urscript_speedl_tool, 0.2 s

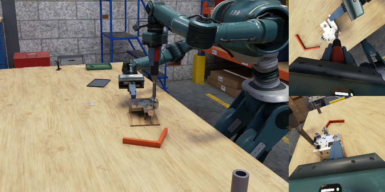R -41 422 1310, 13 37 -92, -99 0 -14, 0. L 45 276 1294, 0 100 0, 62 0 78, 31. Base. Camera 1267, 0 31 95, 100 -1 0

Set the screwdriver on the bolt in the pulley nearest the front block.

speedl(in_tool([0.000, 0.000, 0.000, 0.00, 0.00, 0.00]), a=5) # right
rq_move(255) # right
speedl(in_tool([0.004, -0.011, -0.004, 0.00, 0.00, 0.00]), a=5) # left
rq_move(255) # left
set_base([0.000, 0.000, 0.00])
